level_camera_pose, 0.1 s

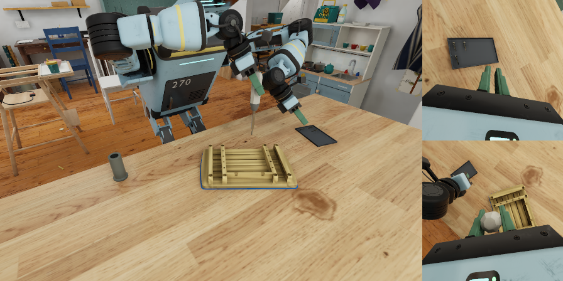R 150 246 672, 51 86 -5, -9 0 -100, 30. L 357 412 767, 65 73 -20, -10 -18 -98, 11. Base. Camera 506, -1 55 84, 100 1 0
R537561418551586495491500400030 L589603442565573480490482402011 B500500500

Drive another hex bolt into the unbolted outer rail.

R526563419551586496491500400000 L594605445554583485499483401011
